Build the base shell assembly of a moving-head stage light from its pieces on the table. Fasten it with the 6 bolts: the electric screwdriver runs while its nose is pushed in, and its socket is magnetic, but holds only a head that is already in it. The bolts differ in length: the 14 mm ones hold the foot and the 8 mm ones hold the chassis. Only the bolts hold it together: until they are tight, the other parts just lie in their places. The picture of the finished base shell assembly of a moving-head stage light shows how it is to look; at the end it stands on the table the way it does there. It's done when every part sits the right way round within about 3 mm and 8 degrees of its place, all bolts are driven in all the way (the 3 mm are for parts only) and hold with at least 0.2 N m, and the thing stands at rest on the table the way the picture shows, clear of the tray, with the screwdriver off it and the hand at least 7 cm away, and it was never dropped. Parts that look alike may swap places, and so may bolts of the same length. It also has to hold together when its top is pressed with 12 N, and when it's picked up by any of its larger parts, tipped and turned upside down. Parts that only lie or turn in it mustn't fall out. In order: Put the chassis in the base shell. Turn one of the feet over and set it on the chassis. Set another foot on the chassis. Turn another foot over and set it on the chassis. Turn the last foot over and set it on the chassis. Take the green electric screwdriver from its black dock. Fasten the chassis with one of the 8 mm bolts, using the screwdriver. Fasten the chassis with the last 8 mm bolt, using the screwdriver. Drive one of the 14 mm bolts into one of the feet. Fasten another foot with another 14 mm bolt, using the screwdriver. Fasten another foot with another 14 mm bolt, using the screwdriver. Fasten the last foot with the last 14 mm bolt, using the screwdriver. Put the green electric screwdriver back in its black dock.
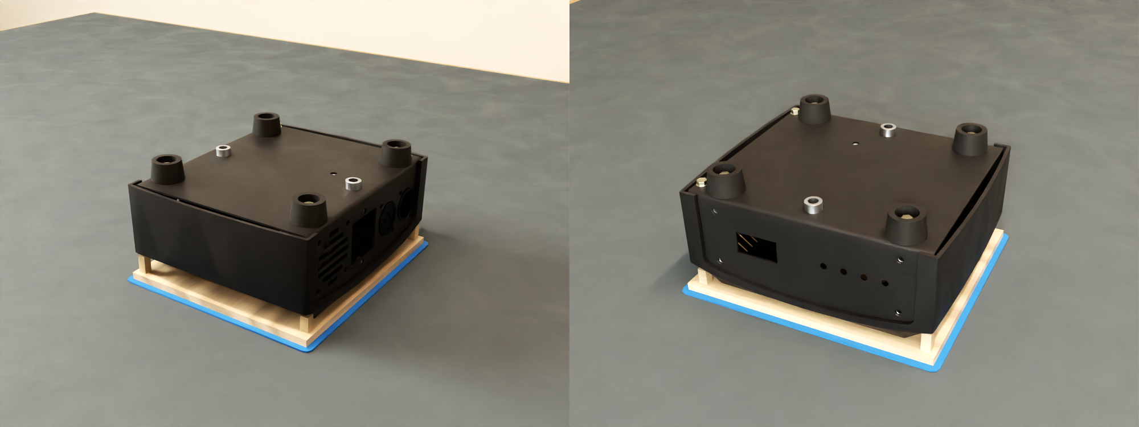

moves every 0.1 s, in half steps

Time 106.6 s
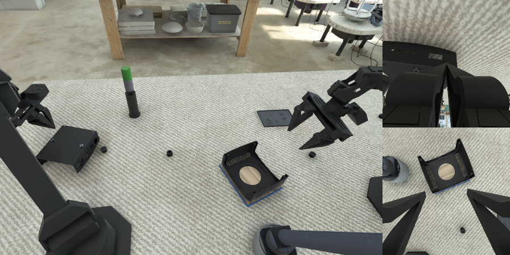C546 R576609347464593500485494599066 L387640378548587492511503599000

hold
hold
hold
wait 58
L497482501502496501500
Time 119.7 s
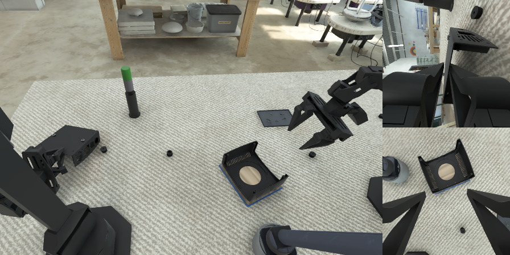C546 R576609347464593500485494599066 L408633353503526596498596474007

hold
hold
hold
hold
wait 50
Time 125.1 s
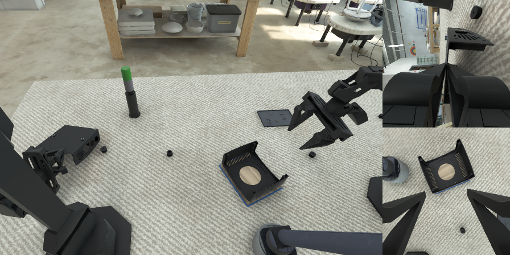C546 R576609347464593500485494599066 L408633353502527596497596474001

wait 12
L497494501
hold
hold
hold
hold
hold
hold
hold
hold
hold
hold
L497492501503500499500
L495486502504500501500
L492476503505500504500
L490466505504500506500
L487456506
L485452505
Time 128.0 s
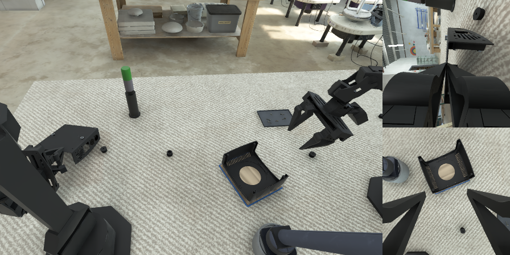C546 R576609347464593500485494599066 L409632353503527596498596473001

L487454506
L490460505
L490466505
hold
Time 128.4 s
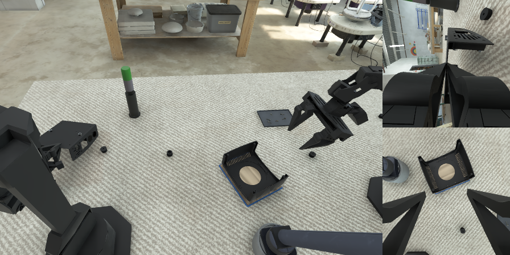C546 R576609347464593500485494599066 L408627353503527596497596473001

hold
hold
hold
hold
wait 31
